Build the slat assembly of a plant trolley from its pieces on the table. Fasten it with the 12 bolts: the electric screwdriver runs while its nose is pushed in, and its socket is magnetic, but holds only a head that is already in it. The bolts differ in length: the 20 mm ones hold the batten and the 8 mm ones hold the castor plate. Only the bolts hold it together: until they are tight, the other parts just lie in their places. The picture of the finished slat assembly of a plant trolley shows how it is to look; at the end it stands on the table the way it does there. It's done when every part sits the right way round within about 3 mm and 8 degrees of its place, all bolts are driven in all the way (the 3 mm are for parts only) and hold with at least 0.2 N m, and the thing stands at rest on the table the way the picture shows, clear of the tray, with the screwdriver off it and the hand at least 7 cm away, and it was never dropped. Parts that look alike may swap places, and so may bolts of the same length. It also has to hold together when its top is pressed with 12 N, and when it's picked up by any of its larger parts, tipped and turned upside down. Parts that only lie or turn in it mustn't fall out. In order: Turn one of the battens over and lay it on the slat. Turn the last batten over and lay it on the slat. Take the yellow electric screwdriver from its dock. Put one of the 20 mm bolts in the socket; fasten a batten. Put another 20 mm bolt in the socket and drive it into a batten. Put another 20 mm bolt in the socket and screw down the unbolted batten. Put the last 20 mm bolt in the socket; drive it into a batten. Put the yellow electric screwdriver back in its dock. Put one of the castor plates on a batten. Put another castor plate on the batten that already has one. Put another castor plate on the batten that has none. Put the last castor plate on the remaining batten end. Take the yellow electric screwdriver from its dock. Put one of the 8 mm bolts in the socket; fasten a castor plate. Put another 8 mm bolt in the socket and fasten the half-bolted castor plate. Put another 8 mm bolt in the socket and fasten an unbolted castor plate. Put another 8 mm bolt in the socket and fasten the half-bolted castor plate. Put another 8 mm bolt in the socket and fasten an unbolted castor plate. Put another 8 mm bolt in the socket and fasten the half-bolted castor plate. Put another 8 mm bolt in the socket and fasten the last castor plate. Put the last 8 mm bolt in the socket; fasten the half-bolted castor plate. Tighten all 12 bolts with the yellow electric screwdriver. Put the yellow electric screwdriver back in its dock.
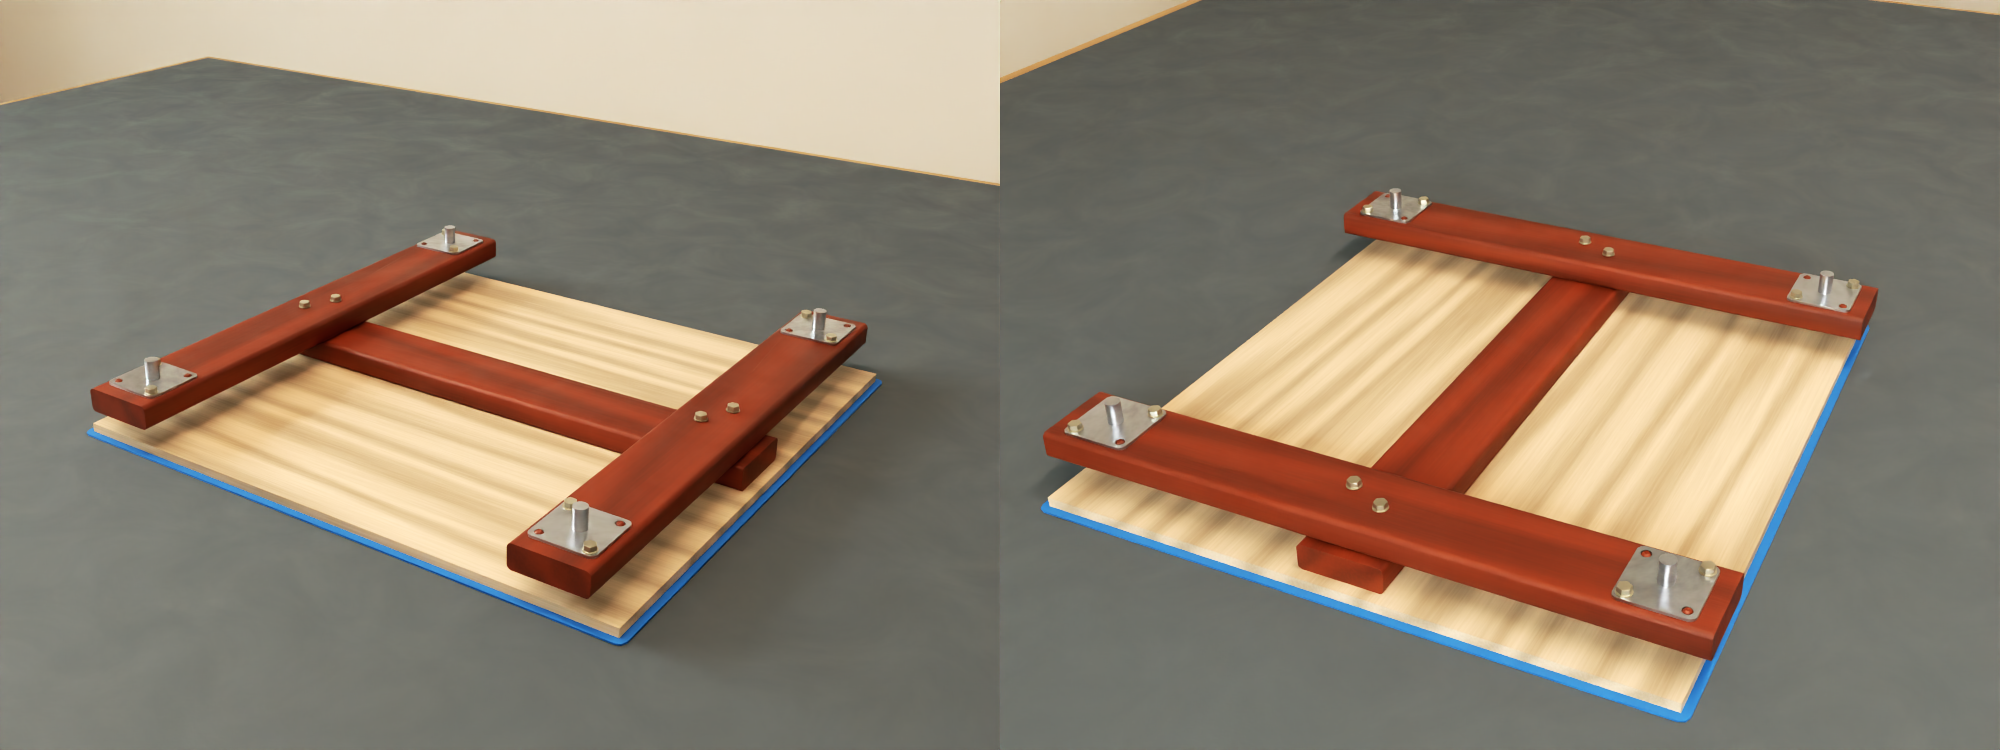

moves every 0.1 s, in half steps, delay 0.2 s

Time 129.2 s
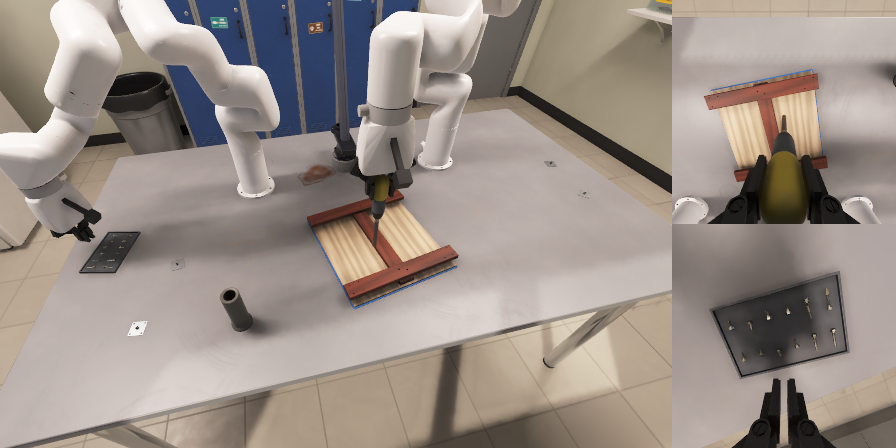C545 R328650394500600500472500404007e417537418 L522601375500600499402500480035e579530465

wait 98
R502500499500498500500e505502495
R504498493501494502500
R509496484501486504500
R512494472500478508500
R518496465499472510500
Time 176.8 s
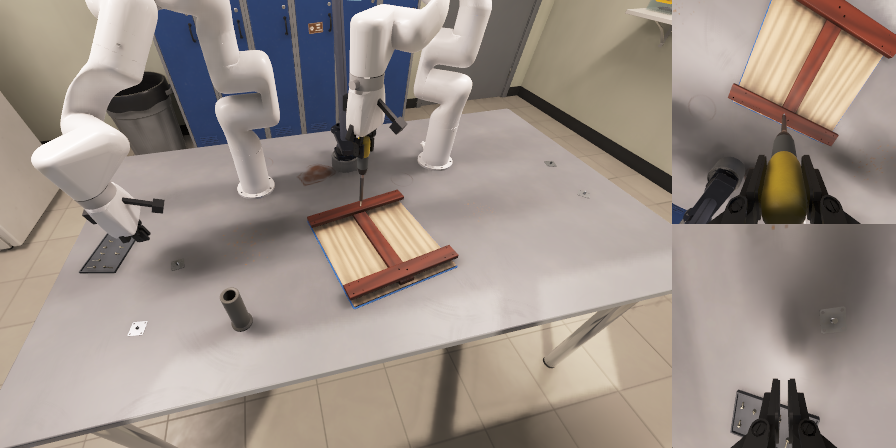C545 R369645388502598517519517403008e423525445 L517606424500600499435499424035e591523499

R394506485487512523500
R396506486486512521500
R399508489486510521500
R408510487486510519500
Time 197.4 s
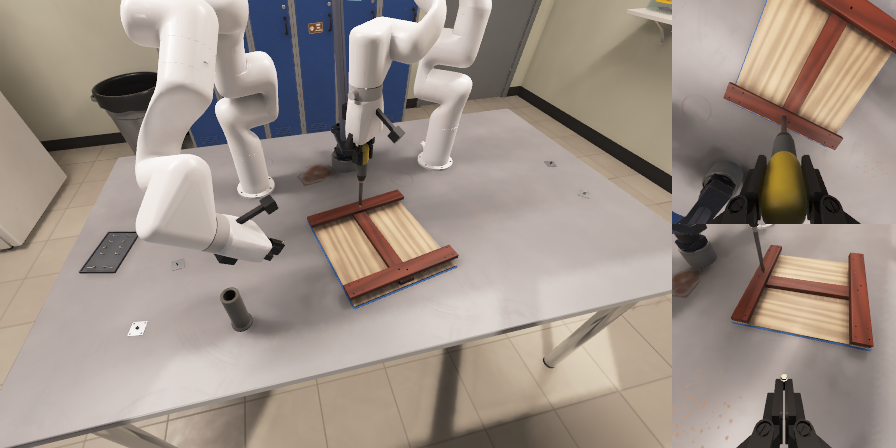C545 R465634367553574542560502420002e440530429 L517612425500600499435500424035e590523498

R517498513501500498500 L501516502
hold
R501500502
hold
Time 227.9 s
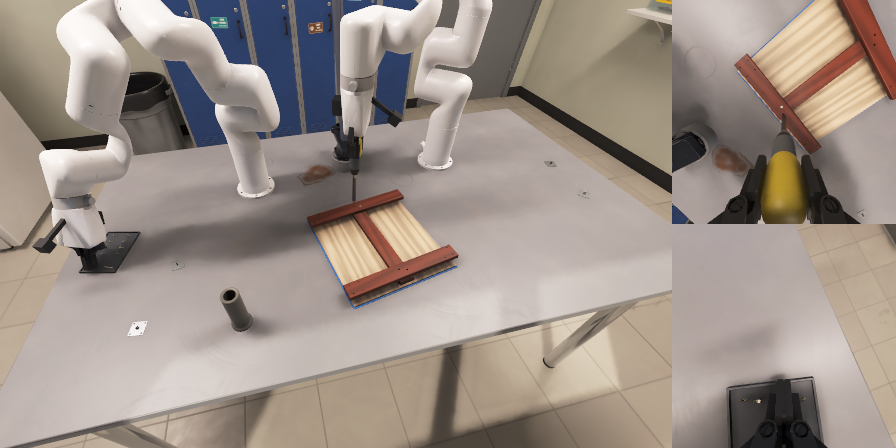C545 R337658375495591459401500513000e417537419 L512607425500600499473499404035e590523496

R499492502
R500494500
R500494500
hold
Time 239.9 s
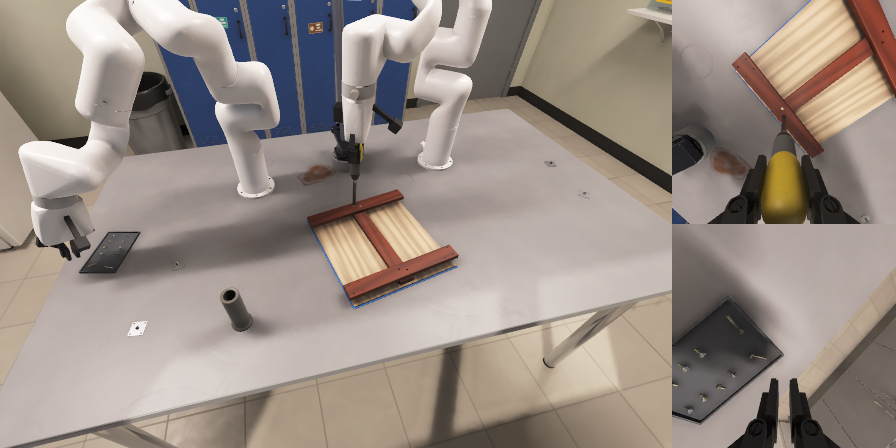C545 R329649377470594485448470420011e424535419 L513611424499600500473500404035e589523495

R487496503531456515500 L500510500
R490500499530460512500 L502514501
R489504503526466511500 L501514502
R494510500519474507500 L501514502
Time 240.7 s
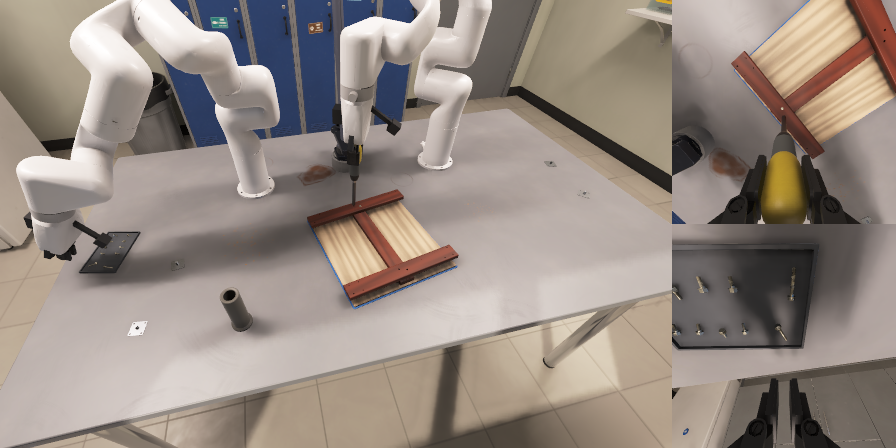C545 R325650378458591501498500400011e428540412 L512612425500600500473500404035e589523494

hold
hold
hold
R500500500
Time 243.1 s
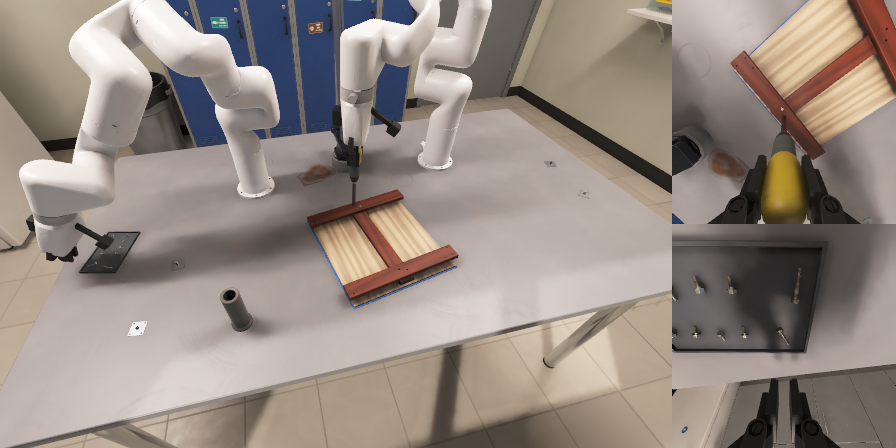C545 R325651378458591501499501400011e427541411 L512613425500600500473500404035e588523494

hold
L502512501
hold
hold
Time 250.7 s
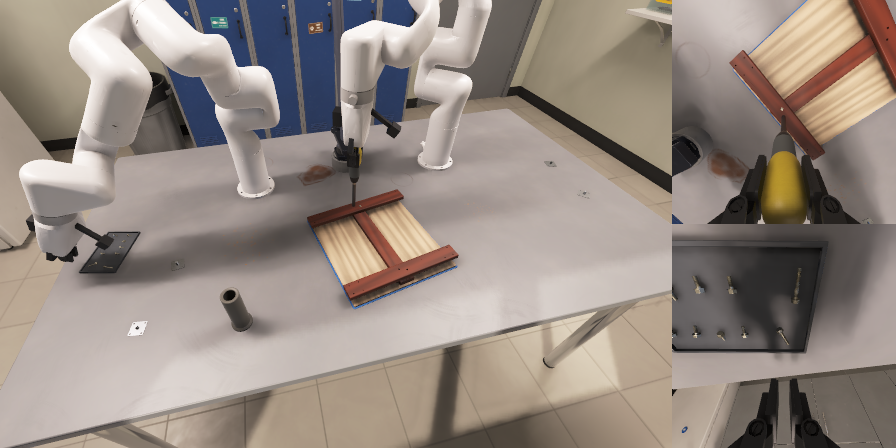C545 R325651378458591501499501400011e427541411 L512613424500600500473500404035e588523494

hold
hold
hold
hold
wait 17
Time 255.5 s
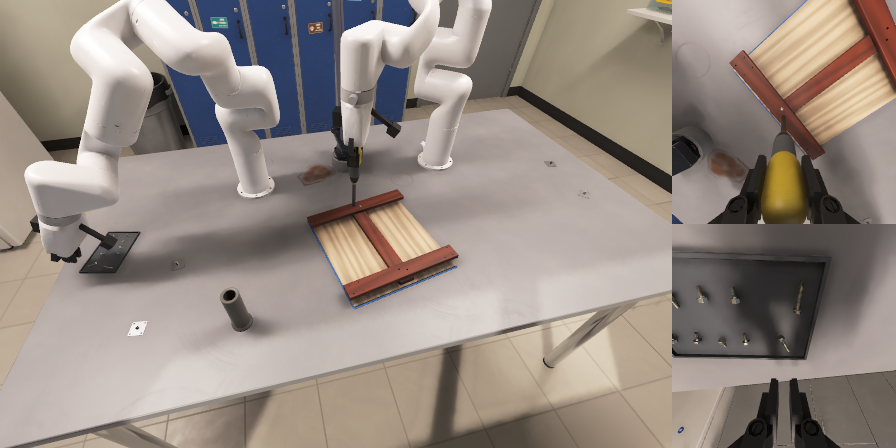C545 R327653378458591500502501400011e427541411 L512613424500600500473500404035e588523494

R521518500500492500500 L502484501
R508514500 L502472501
R504512499 L501458498
R500510500 L499456498
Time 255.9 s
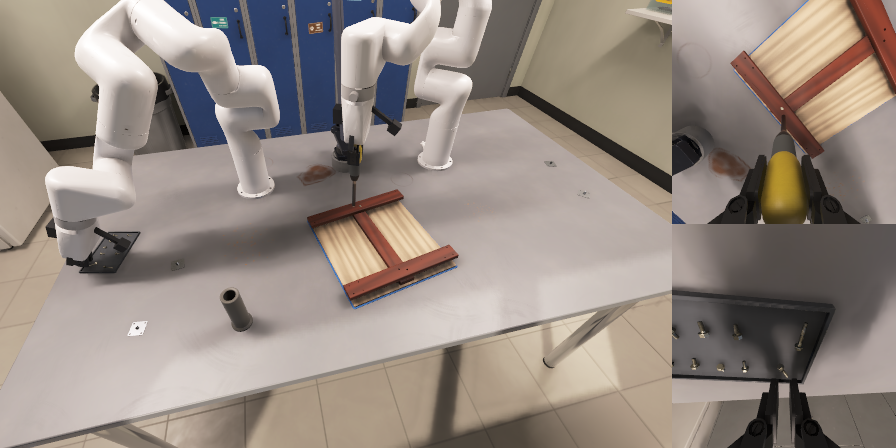C545 R332657378457590497508501400011e427540412 L512611425500600500473500404035e589523495

R498506501500500500489 L498458499
L498466499
L498478499
L500490500
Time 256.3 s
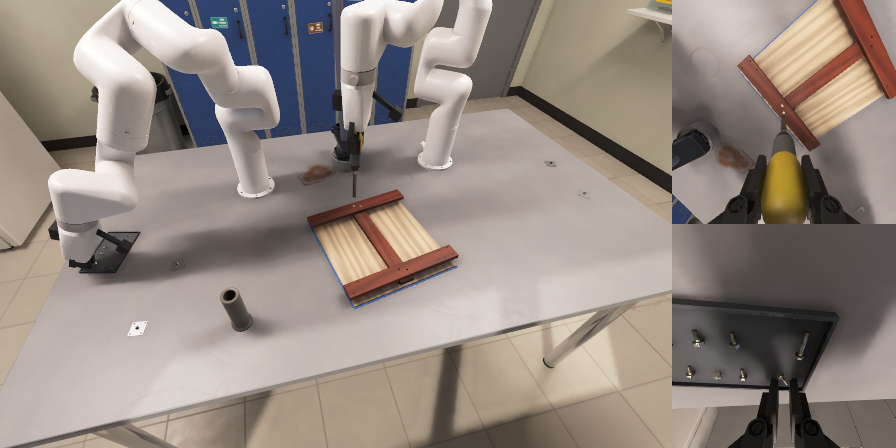C545 R332659378458590497508501400011e426541412 L512602424500600500473500404035e590523496

L500494500
hold
hold
hold
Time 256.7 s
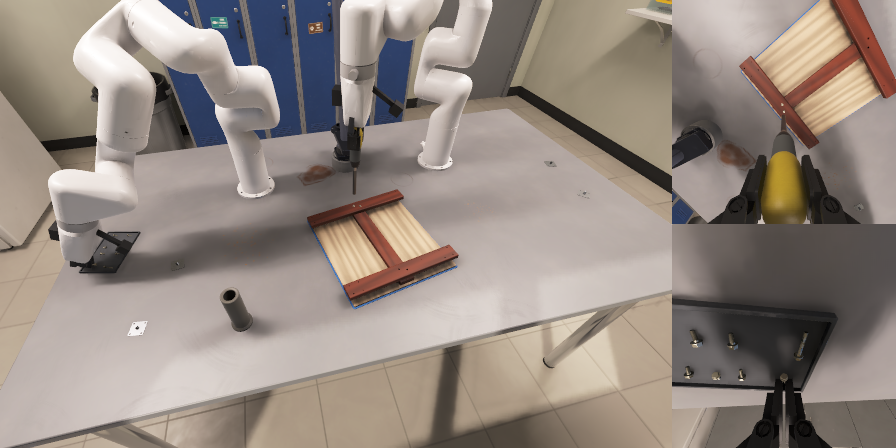C545 R332659378458591497508500400002e426541412 L512600425500600500473500404035e590523496

hold
R502502501500500500500
hold
hold
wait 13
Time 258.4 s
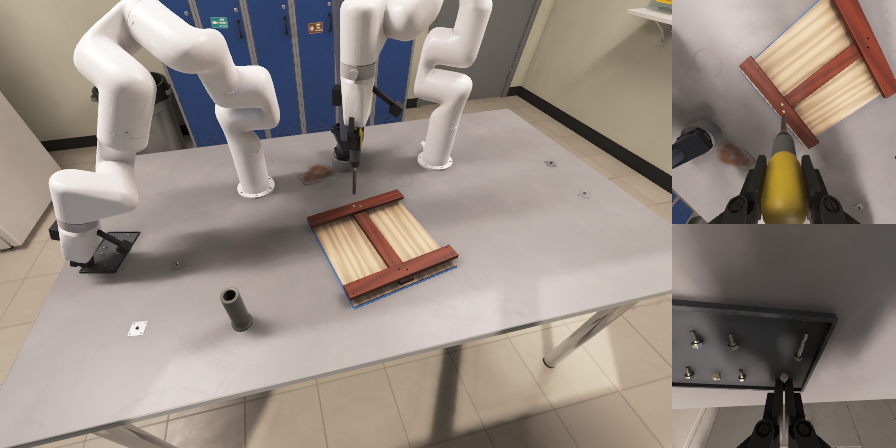C545 R332659378457590497508500400002e426540412 L512600424500600500473500404035e590523496

hold
hold
hold
hold
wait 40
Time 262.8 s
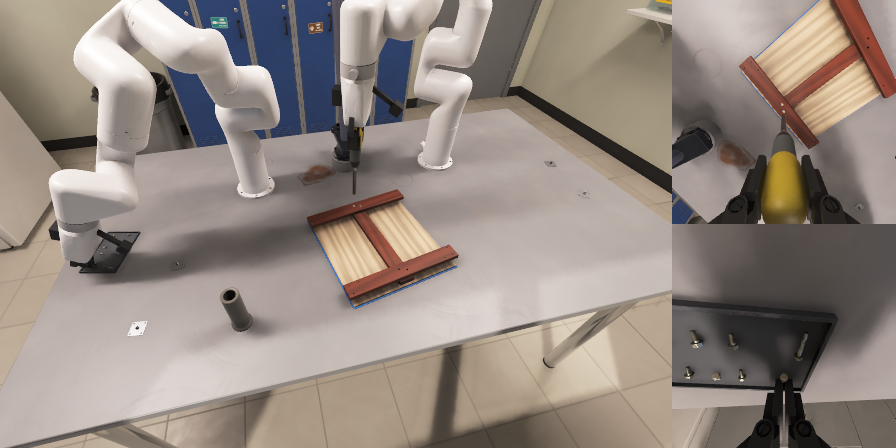C545 R332659378457590497508500400002e426540412 L512600424500600500473500404035e590523496

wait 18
L497496495498502499500
R500500500 L494494490498506501500
R502492501 L486488482495512505500
R502482501 L479484471490520506500
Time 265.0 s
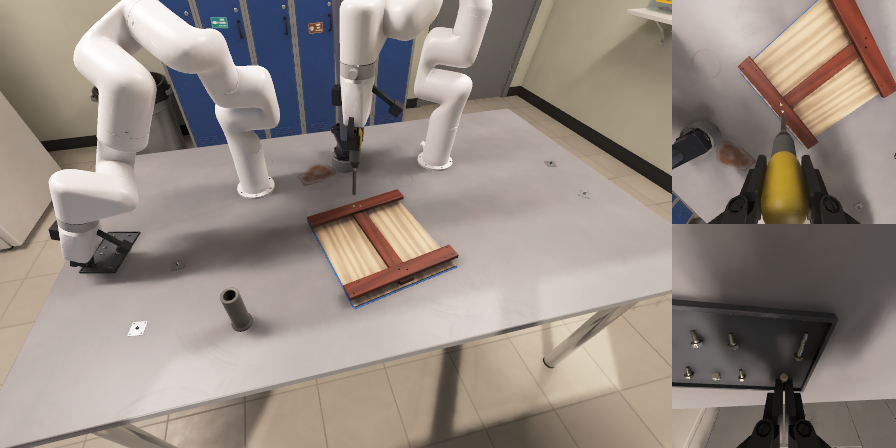C545 R332659378457590497508500400002e426540412 L512600424500600499472499404035e590523496

R503470497 L470476459486530506500
R509462496502500499500 L461472446481538509500
R524462490505496495500 L455468436477542508500
R542464484508494494500 L450468434473544507500
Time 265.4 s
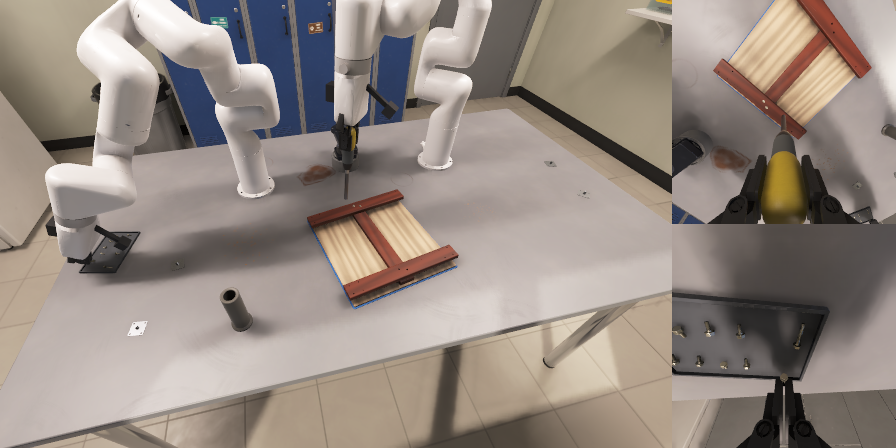C545 R333654378458591497508500400002e428539414 L506596417495600492455490411035e588523494

R560472477513490491500 L449466436473544507500
R577480467518488488500 L450466439472544505500
R589486464519486484500 L456472440472540503500
R593490463519484484500 L462480448477534502500
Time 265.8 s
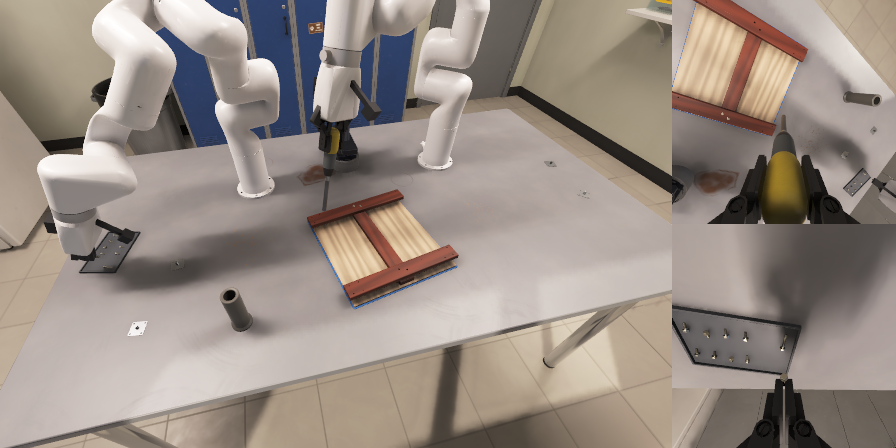C545 R344647374463593501515507401002e437535419 L496589402485596477430473434035e585523489

R598490461517484482500e527496516 L469490456479528500500
R600492459517484482500 L476498468485520500500
R601488455517484482500 L483506481491512502500
R597488458517484482500 L491510489496504501500
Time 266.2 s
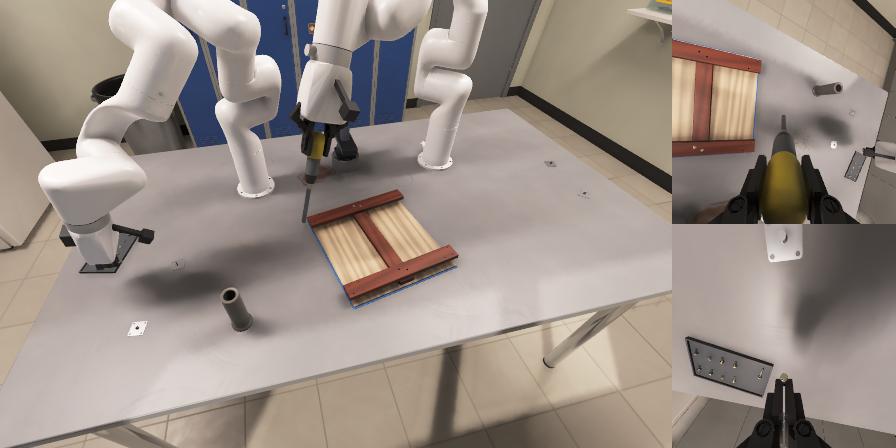C545 R364645366473596509528517405002e444534423 L488586392478591466417464458035e581524484

R597490462516484480500 L497510495
R600490469514484479500e506502500 L499508498
R600490478514482479500 L498498499498500501500
R606492485514482479500
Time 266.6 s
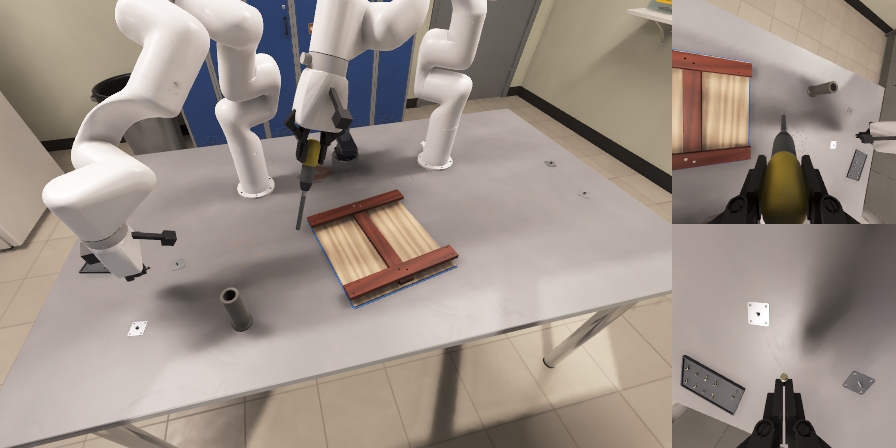C545 R385643358485597518541523412002e446533425 L486589390477590464415463462035e579525481

R602492497512484478500
R605490504512484478500e503494513 L500498500
R605490510513484477500
R605492510511482476500
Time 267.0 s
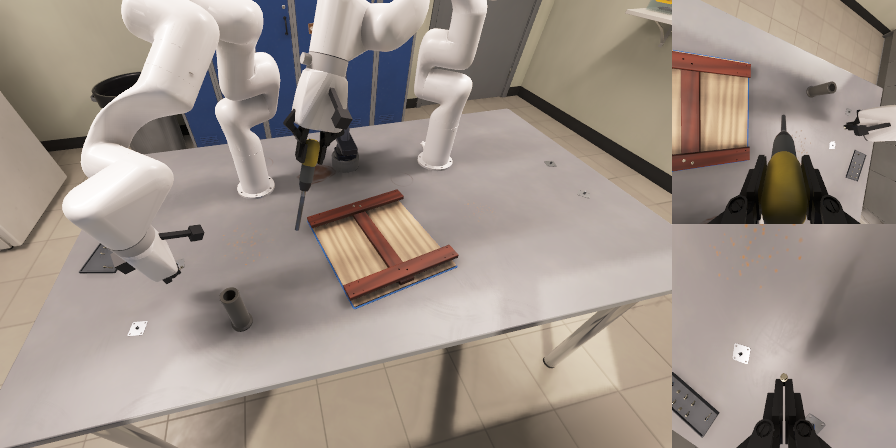C545 R407640356497597526556523420002e447533426 L486589390476590464415463462035e579525481

R603492512508484477500e504498507
R606492515508484477500
R603492516511484476500
R598490512509486475500
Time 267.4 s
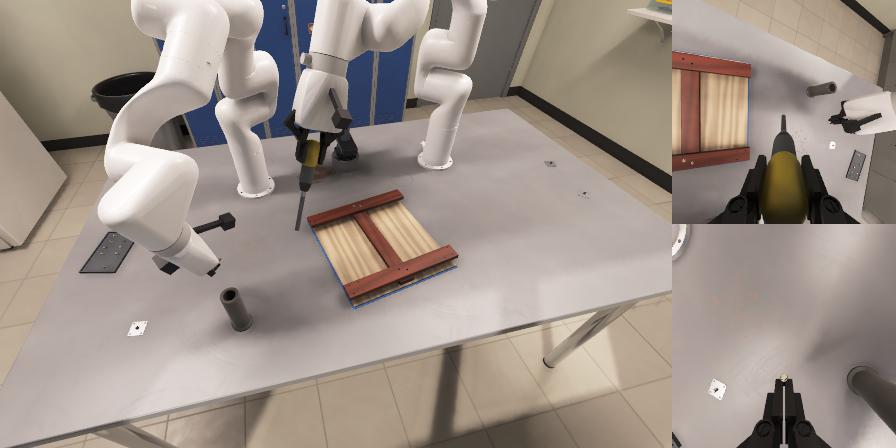C545 R430639358509594533569519430002e447532429 L486589390476590464415463462035e579525481

R603490512507486475500
R601488511506486477500e513504499
R594488513506488479500
R583494516505490481500
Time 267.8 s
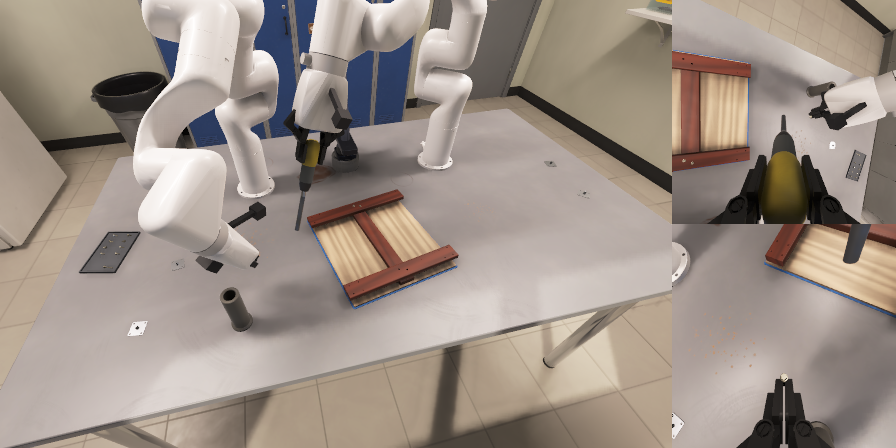C545 R452637361520589541579509439002e448531430 L486589390476590464415463462035e579525481

R559496518502494484500
R547496519501494490500
R530496519
R519496515501500498500
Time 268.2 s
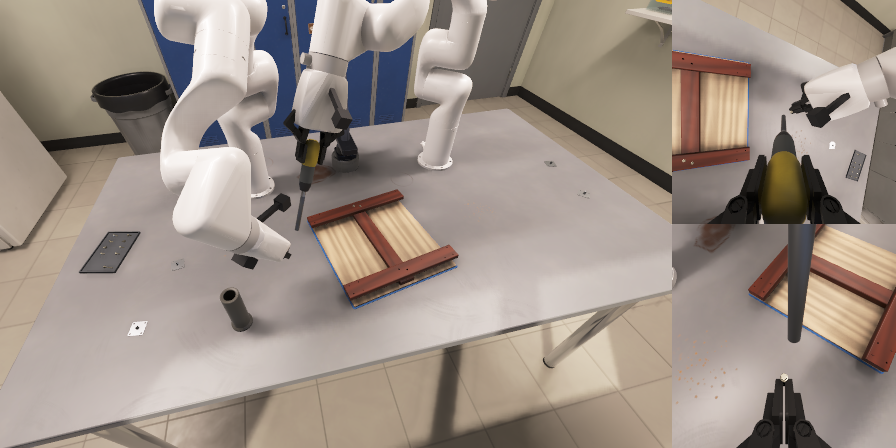C545 R468635365528585545584501446002e450532430 L486589390476590464415463462035e579525481

R509498511
R505500505
R501500502
hold
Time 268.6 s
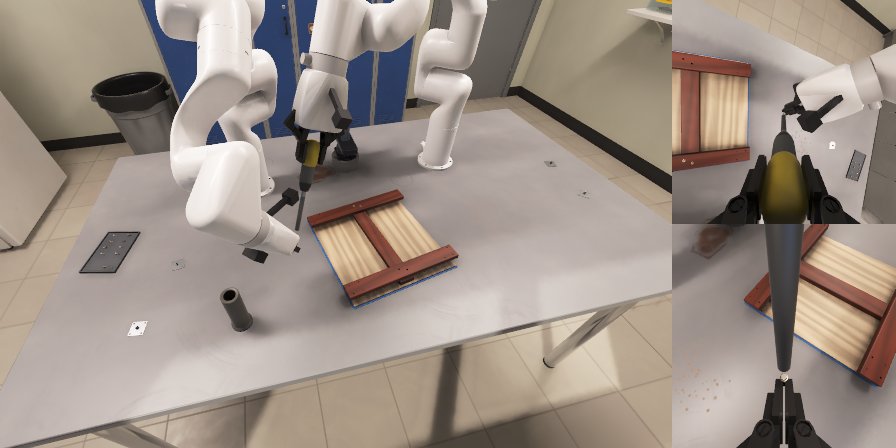C545 R472634368529584545584500446002e449530433 L486589390476590464415463462035e580525481

hold
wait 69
L499502498
L497506497
L497512495
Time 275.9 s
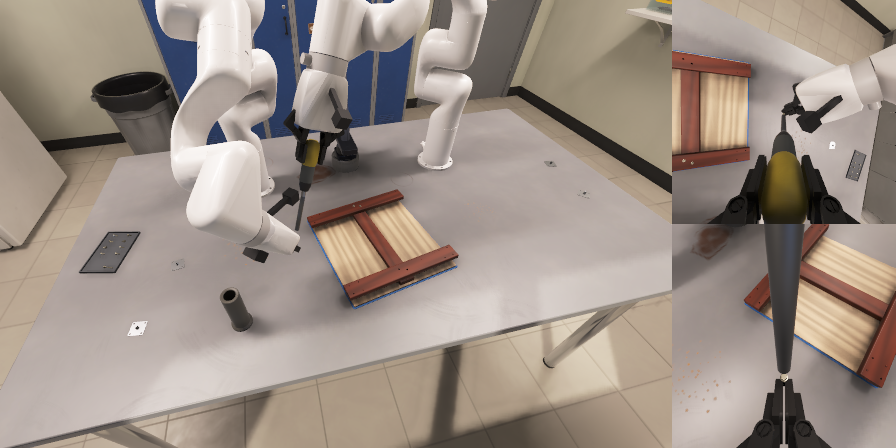C545 R472634368529584545584500446002e449530433 L486589390476590464415463462035e579525481

L497514495
L499516496
L499512496
hold
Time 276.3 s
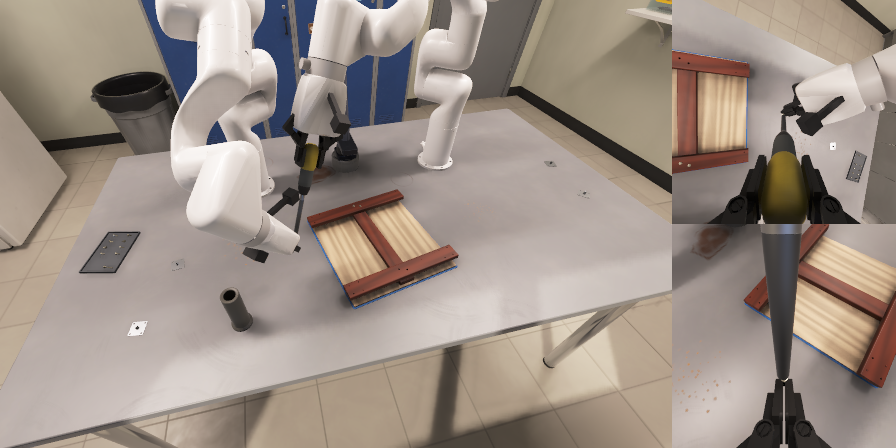C545 R472634368529584545584500446002e449530433 L485591389476590464415462462035e579525480

L499502498
R500498500
hold
L500500500
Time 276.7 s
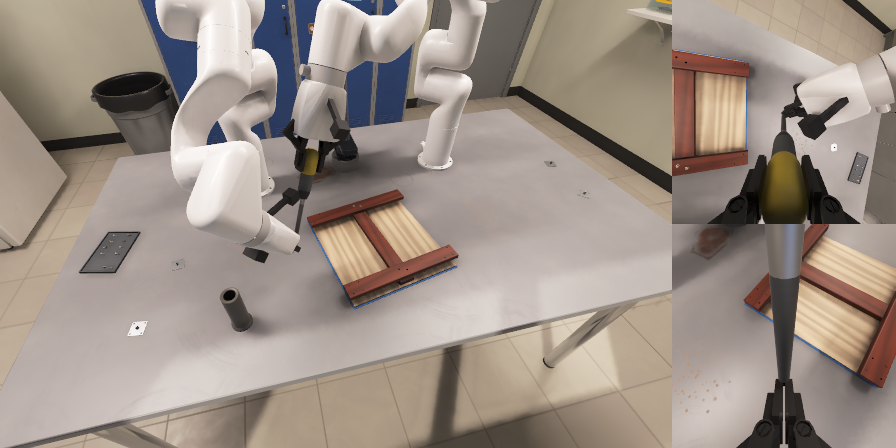C545 R472634368529585545584500446002e449530433 L485593388476590464415462462035e578526479

hold
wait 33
L499500502501494502500
L499500502504482507500
L499500502509468513500
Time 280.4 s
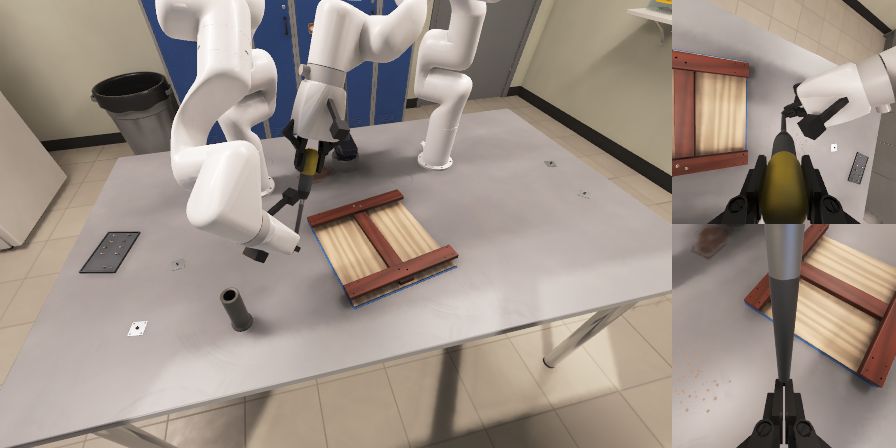C545 R472634368529585545584500446002e449530433 L485593388476590464415462462035e578526479

L500500500514452518500
L500500500516440523500
L500500500516436525500
L500500500516436525500
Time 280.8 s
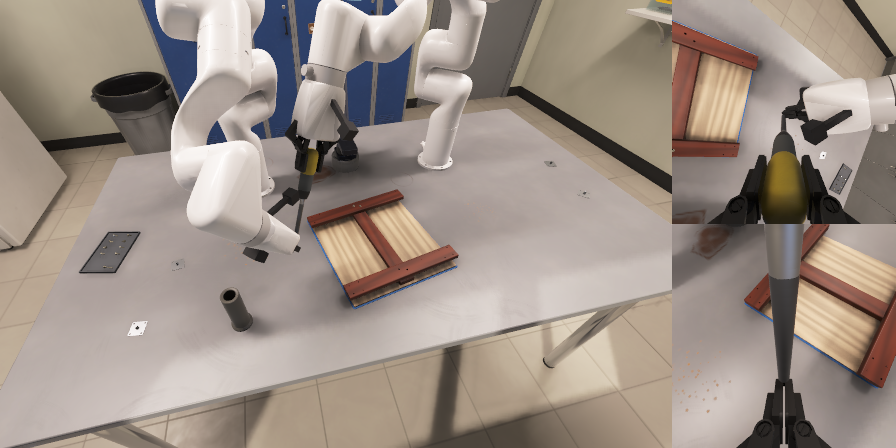C545 R472634368529584545584500446002e449530433 L485593388476590464431458441035e578526479

L499500498516436525500
L499500498516434525500
L501500498516436525500
L501502498515444523500
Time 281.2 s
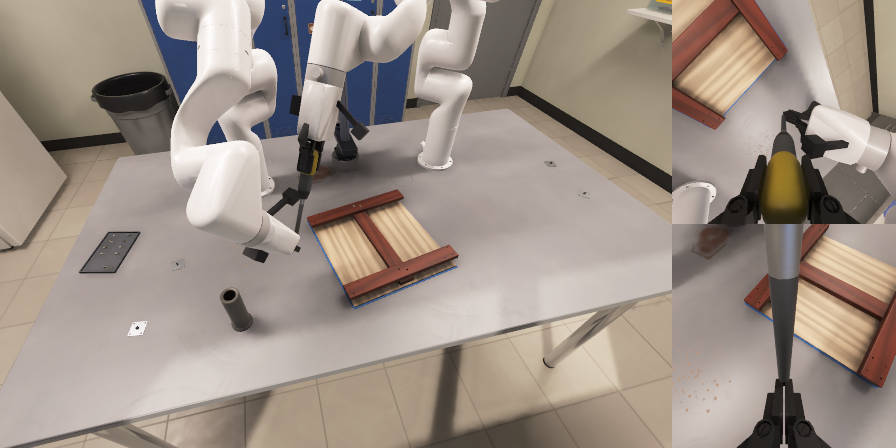C545 R472634368529585545584500446002e449530433 L485593388477590463476458413035e578526480

L501502498510462515500
L498502499504480507500
L500502500499494502500
L501502498498504499500
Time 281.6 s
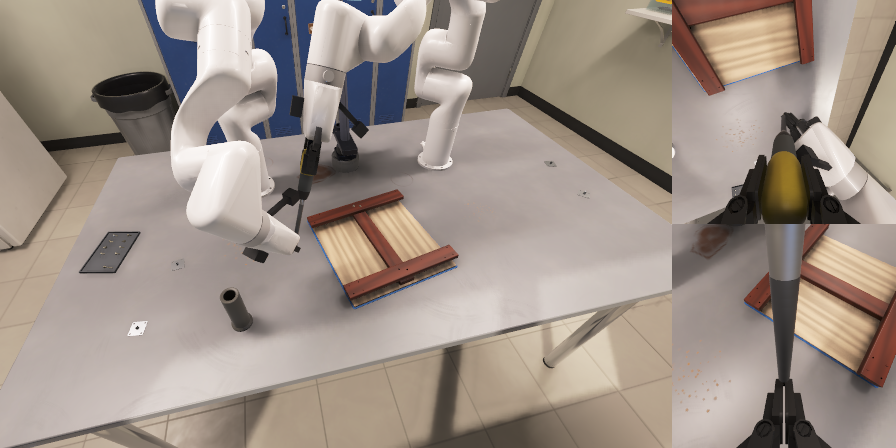C545 R472634368529585545584500446002e449530433 L485593388477590463518467407035e578526479

hold
hold
hold
hold
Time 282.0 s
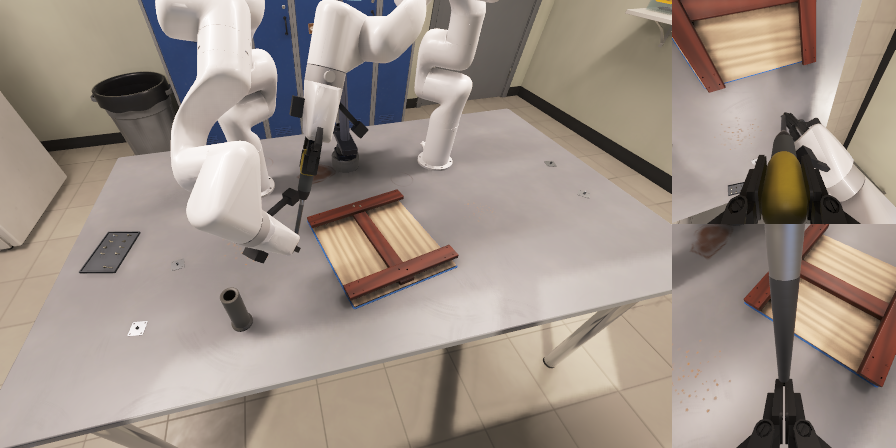C545 R472634368529585545584500446002e449530433 L485593387477590463520467408035e578526479

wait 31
L500500500
hold
L498500499
L498500499497508497500
L498500499494522492500
L501500498490540485500
L501500498487554480500
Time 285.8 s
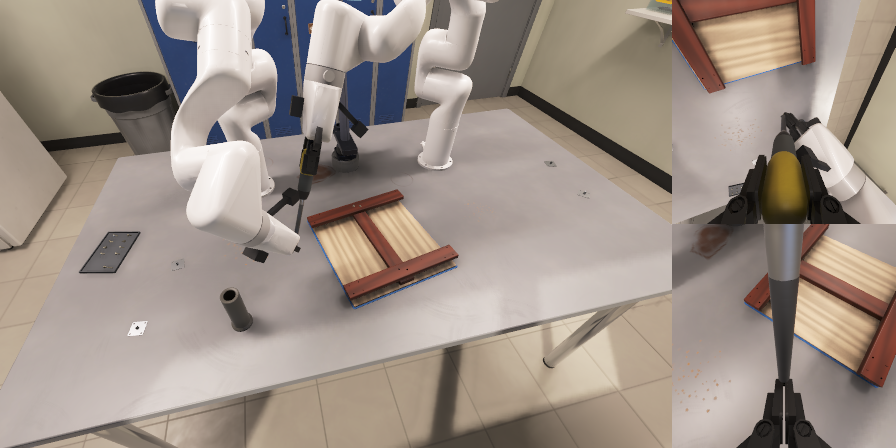C545 R472634368529585545584500446002e449530433 L485593388477590463517466407035e578526480

L500500500484562477500
L498500499482562476500
L498500499482564474500
L500500500484564475500
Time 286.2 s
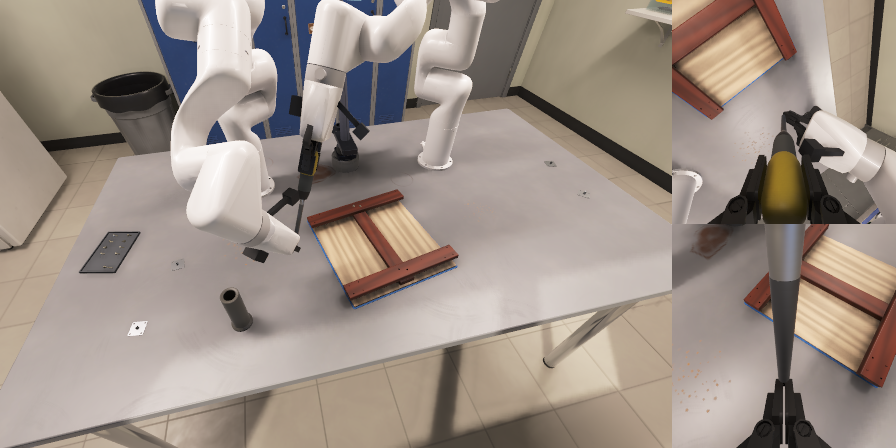C545 R472634368529585545584500446002e449530433 L485593388477590464477458412035e578526479

L502500501484564477500
L500500500484562477500
L498500499487550480500
L499500498491534487500
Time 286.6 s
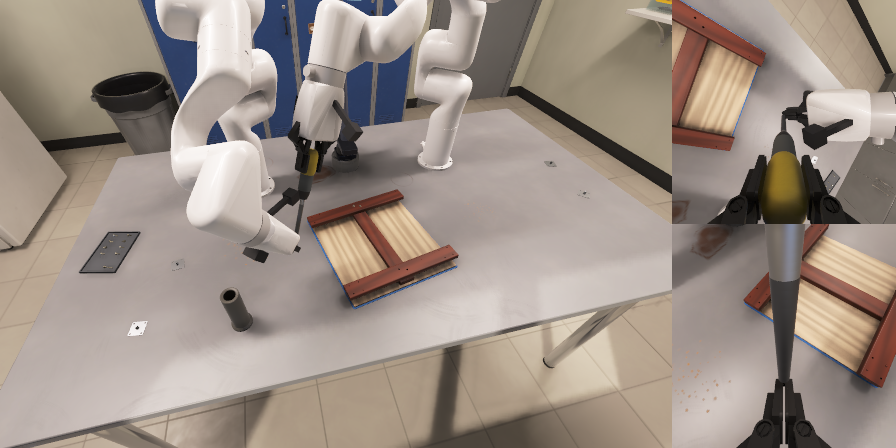C545 R472634368529585545584500446002e449530433 L485593388476590464432458440035e578526479

hold
L498502499500500500500
hold
L500502500499498502500
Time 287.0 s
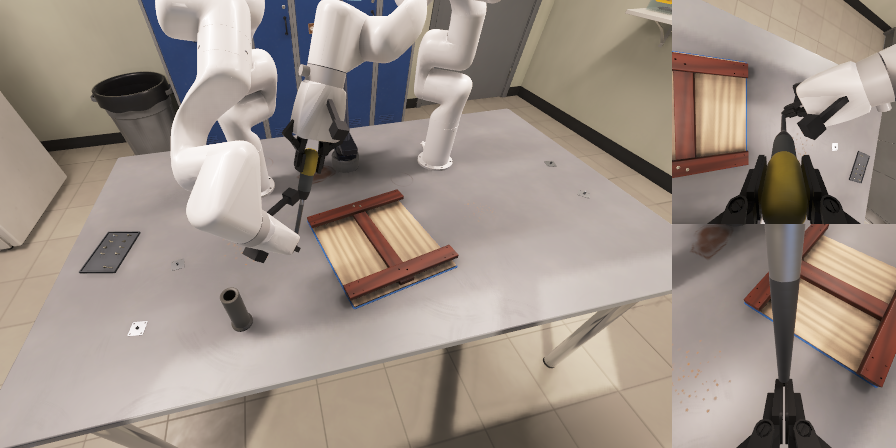C545 R472634368529585545584500446002e449530433 L485593388476590464415463464035e578526479

hold
hold
hold
hold
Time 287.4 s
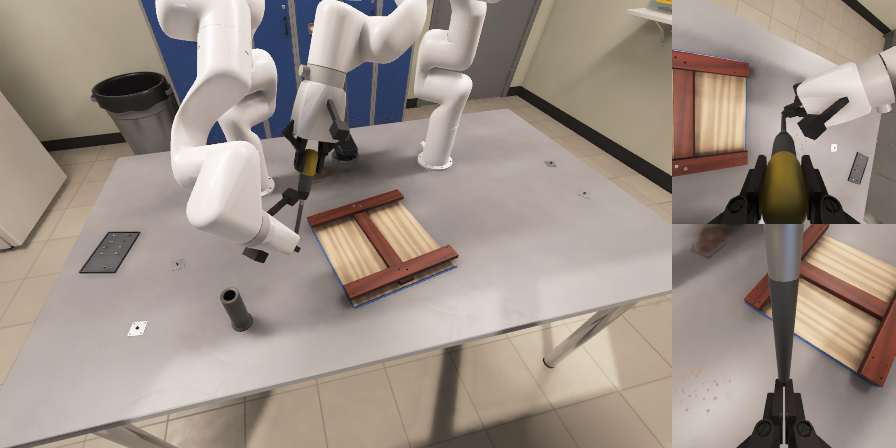C545 R472634368529585545584500446002e449530433 L485593388476590464415462462035e578526479

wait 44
R500500500500500500514
R500500500500500500503
L498500499
R499500498 L498494499
R495500495 L499488502
R488504491500502500500 L506488502500502500500
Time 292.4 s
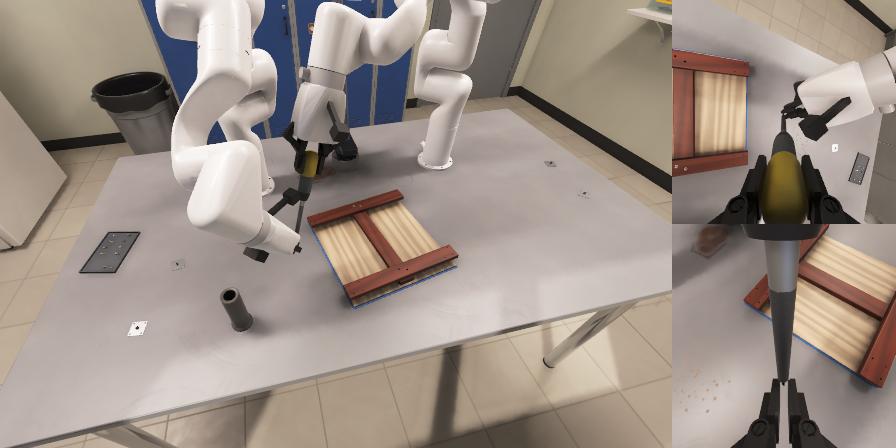C545 R472634368529585545584500446008e449530433 L485594388476590464415463462035e578526479

R479506486499504502500 L510488501501504498500
R462508486500512506500 L524490494502508494500
R448508486499520512500e498500499 L537492487503514490500
R425512492498532516500 L558496477504522487500
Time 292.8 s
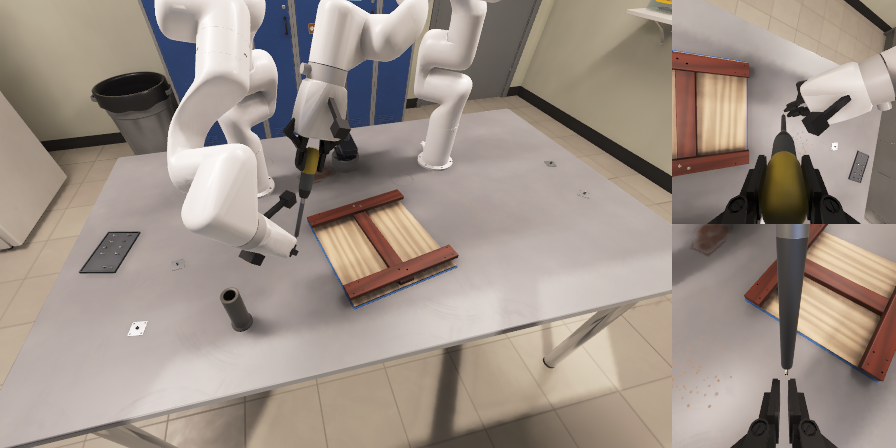C545 R470635366529585544584500445008e449531431 L486592388476590465415463463035e579526480

R415512499495540519492 L573502470507528483500
R402512502494548523500 L585506463509534482500
R403512506494552523500 L592510461510536480500
R398514509494554521500 L594514461512538480500
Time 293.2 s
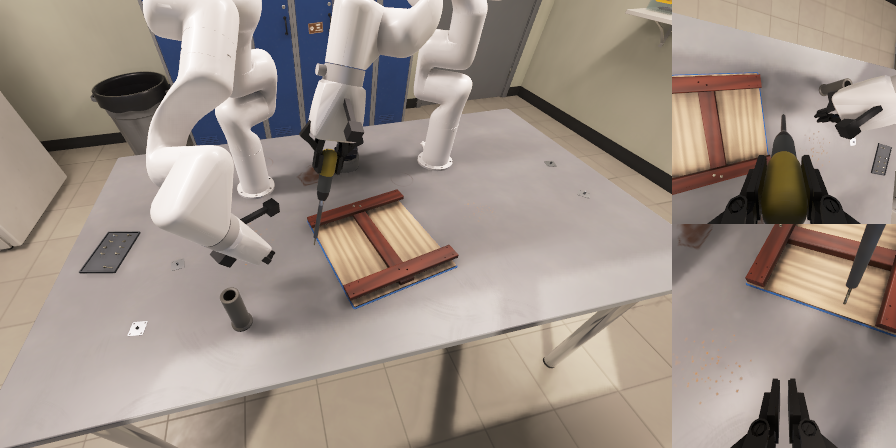C545 R455637364528589536569508428008e446529433 L498592384480594471407473476035e580525480

R395512506493556519500 L591514463512538480500
R394512508493556519500 L594512461513540483500
R394510510491556516500 L592510461514540485500
R395510511491556512500 L587512462514536487500
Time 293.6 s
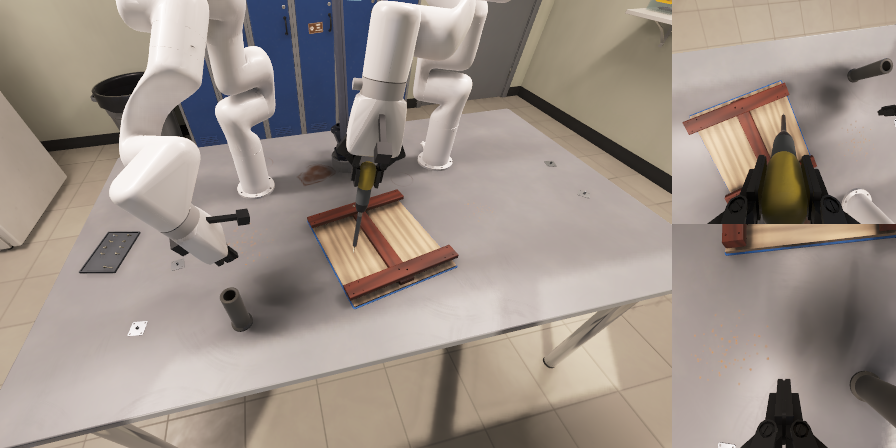C545 R433640365526594522533512406000e436526440 L518595376488598483401489502035e581526475

R398510507491556510500 L573518468511534489500
R396510507492556508500 L559522473509526490500
R396510509490556506500 L543524479508518494500
R392510510488558505500 L526526488505512495500
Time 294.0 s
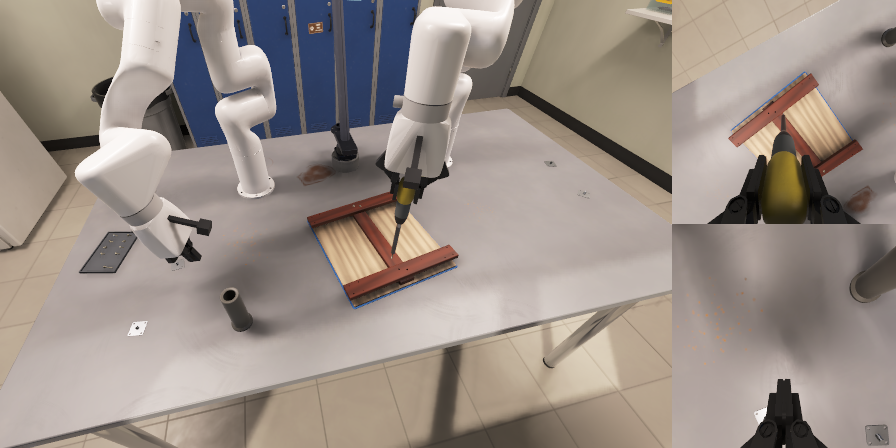C545 R410642367522597505489508401000e426524447 L536598368496600496404497529035e582529467

R396510509489558503500e515504477 L514524495502506499500
R399510505488556499500 L504518499500502500500
R395510504488556499500 L502514501
R395512504487556496500 L498508501
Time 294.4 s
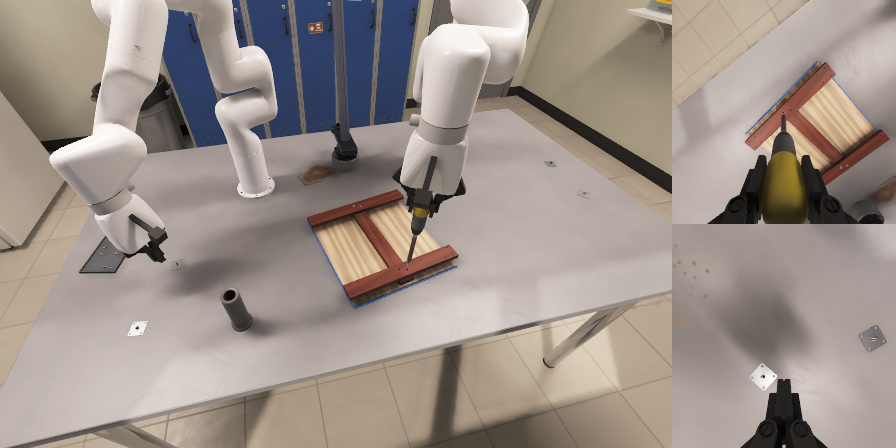C545 R388645369519598489449500414000e426524446 L543604365499600501408499539035e582530463

R397514505488556492500
R400514510486554490500 L498500499
R411512509486550490500
R423514510488542492500
